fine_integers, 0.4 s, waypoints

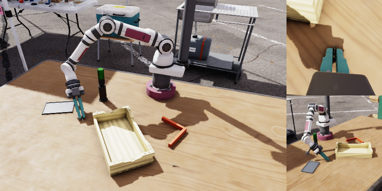R 352 -311 15, 46 44 -77, 70 -72 0, 6. Camera 1044 201 688, -79 -23 -56, -29 96 2
35222,-31052,1463,-25379,-10275,-9183,616

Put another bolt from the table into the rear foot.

35291,-30902,2751,-25945,-10639,-8568,365
